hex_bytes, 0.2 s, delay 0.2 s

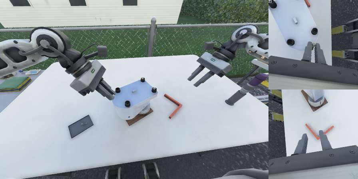R 284 275 330, -48 87 -12, -23 0 97, 34. L -87 252 222, 52 85 -5, -8 0 -100, 11. Base. Head -7 45. Camera 498, 0 71 71, 100 0 0

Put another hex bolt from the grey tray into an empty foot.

800800800800800800B088447F985C7FD8227F2FF9800800800800800
